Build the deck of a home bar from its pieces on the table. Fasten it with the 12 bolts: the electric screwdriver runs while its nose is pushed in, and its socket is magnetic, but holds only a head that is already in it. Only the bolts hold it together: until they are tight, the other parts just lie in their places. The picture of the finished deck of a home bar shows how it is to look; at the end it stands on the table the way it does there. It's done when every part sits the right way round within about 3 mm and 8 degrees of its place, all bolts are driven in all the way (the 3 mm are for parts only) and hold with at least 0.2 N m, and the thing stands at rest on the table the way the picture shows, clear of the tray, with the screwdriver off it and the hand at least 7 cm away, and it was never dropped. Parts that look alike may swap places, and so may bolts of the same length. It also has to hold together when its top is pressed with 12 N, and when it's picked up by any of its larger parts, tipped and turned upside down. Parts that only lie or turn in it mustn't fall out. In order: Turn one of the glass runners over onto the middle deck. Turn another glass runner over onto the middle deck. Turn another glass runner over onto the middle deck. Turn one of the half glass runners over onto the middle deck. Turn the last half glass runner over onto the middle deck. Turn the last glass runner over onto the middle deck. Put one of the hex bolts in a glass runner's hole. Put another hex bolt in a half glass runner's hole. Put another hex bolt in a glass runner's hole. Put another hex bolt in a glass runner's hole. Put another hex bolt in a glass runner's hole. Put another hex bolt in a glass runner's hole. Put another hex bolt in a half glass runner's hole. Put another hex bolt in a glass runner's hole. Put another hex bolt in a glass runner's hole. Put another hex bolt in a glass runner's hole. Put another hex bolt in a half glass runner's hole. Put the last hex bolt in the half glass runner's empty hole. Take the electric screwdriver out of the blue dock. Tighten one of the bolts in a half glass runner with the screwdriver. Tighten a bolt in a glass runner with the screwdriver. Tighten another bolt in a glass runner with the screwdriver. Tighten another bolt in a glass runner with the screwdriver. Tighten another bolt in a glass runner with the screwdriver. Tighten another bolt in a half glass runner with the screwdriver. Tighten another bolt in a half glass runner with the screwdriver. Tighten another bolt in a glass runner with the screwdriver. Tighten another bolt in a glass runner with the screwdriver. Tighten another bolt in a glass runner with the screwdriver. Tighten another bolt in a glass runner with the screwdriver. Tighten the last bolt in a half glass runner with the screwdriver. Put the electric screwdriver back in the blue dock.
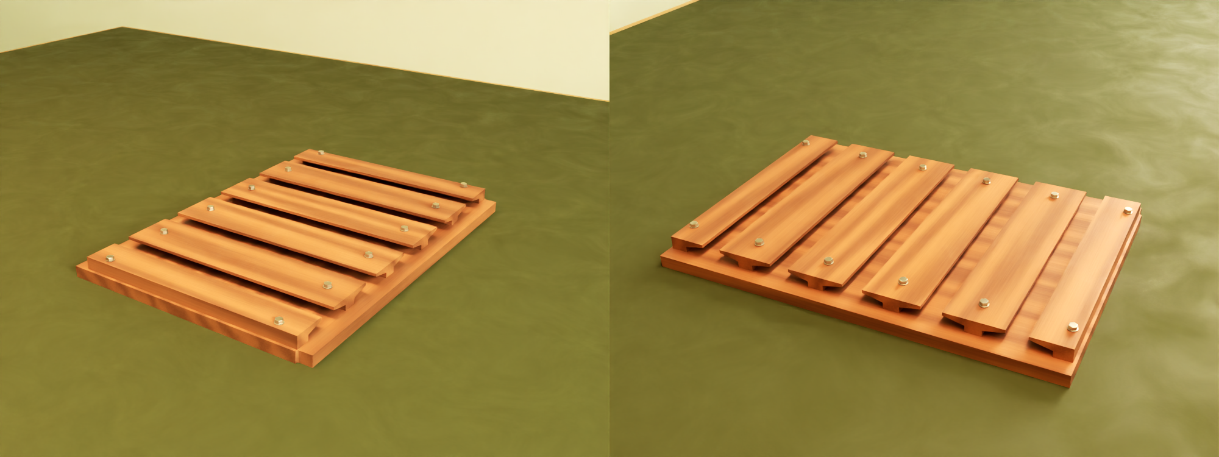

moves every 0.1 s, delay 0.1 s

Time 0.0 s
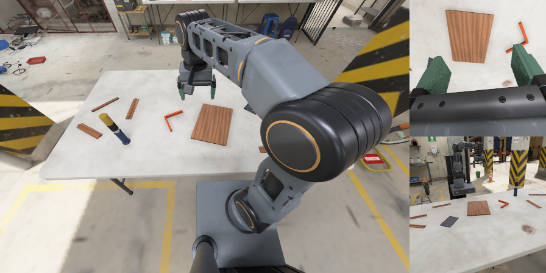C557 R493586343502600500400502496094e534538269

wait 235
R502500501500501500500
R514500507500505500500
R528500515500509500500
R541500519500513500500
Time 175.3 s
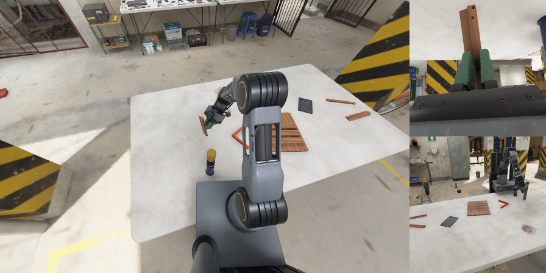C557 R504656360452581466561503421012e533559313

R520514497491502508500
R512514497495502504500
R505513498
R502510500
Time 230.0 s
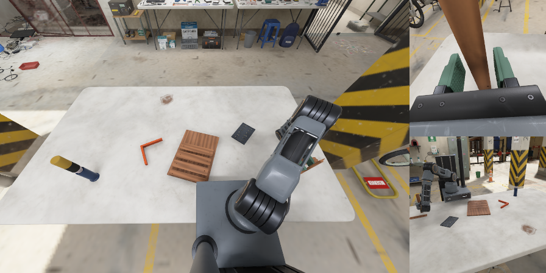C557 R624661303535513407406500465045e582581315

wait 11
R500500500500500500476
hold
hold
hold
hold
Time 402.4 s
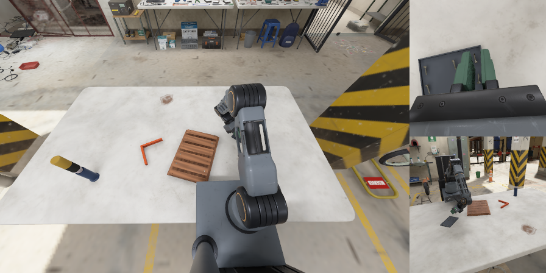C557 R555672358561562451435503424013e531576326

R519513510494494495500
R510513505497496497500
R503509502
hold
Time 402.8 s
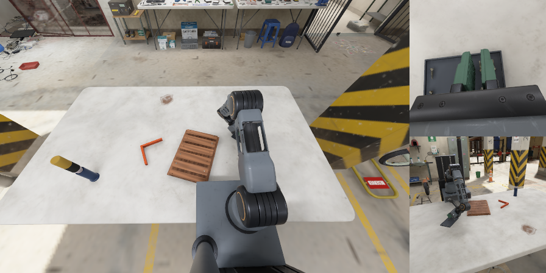C557 R562677361567555450440500420013e534586331

hold
hold
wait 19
R500503500
R501505500
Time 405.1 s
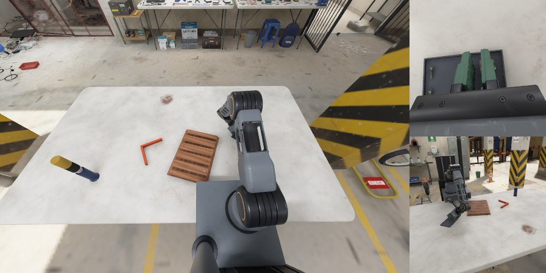C557 R562678361568555451441500419013e534586331

R501506500
R500505500
R500504500
R500503500
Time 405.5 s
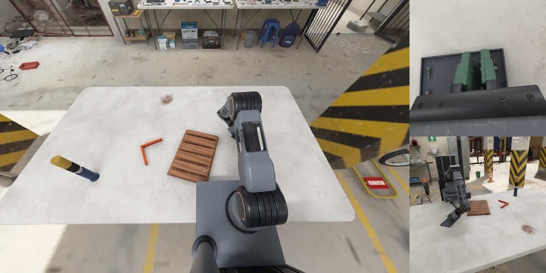C557 R562680361568555451441500419013e534588332

hold
hold
R499500500500500500487
hold
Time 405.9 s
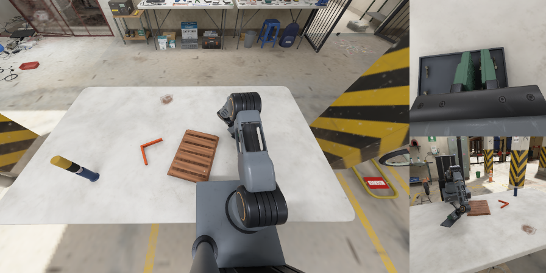C557 R562681361568555451441500419013e534589332

hold
hold
hold
hold
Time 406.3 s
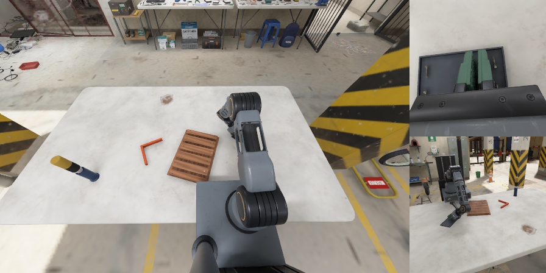C557 R562681361568555451441500419006e533589332

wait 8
R501496500
R500491499
R497484497501499503500
R492479496502497506500
R486479493504495510500
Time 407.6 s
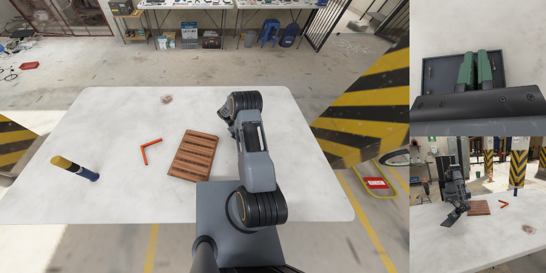C557 R561678361567556451442500419006e533585331

R480484490505494514500
R478488488506494517500
R478491488506494517500
R478493489506493517500
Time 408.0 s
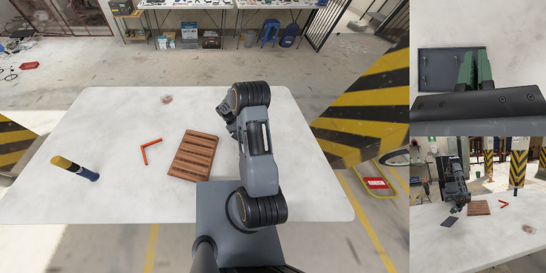C557 R554671357559571461449495414006e532571323

R478494490506493517500
R479495489506493517500
R479496488505493517500
R478497488505493517500
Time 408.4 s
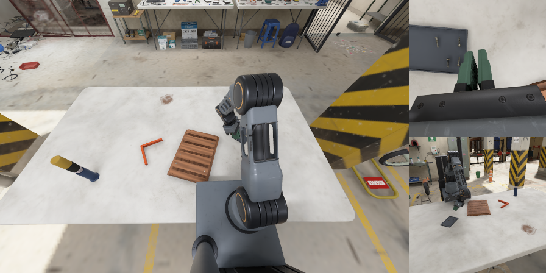C557 R545668352543586473460491409006e532559313

R477497488506493517500
R477498488506493517500
R477499488506493517500
R477501489505493517500
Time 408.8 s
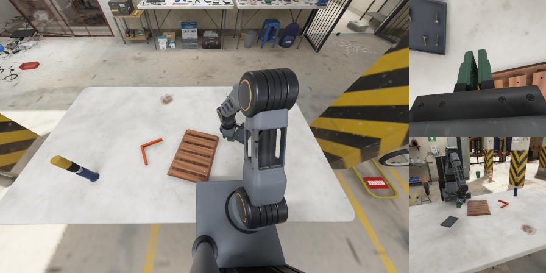C557 R536667347523596484472490404006e533552305

R476501489505493517500
R476501489506494518500
R476502488506494518500
R477504489506493517500
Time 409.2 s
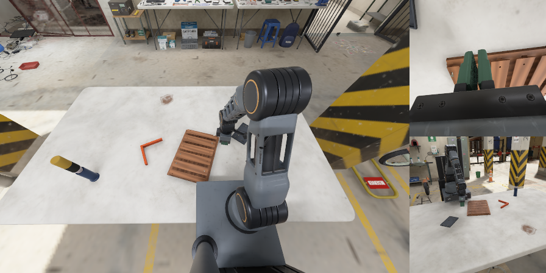C557 R526668342500600493484493402006e534548299

R476505490505493517500
R477507491505493517500
R478509491505493516500
R482513493505495512500
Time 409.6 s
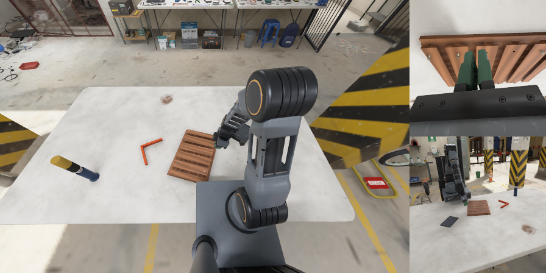C557 R517669338479598498493497400006e534547297

R487515495503497509500
R493514496501498505500
R497511498
R499507500
